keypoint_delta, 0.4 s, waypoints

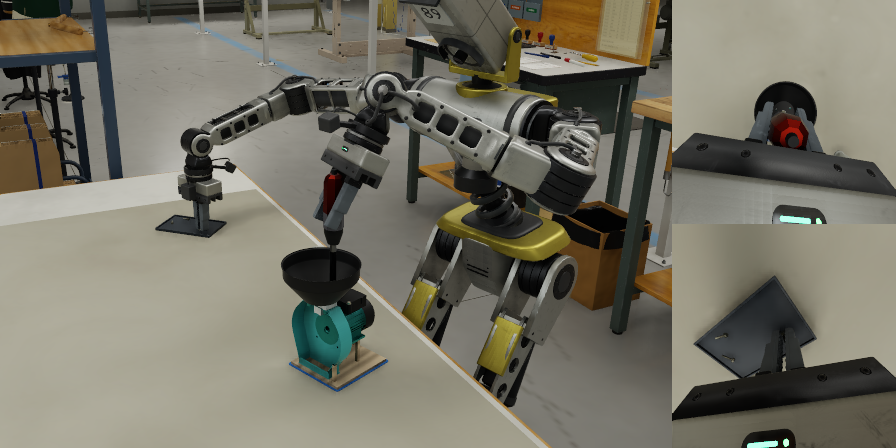R -324 706 1713, 0 100 0, 76 0 -65, 6. L -11 433 1088, -43 87 -23, -46 1 89, 30. Base. Camera 724, 0 38 93, 100 -1 0

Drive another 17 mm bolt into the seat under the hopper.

R500503500488501509511501490 L500499500514500474487500527 B500500500
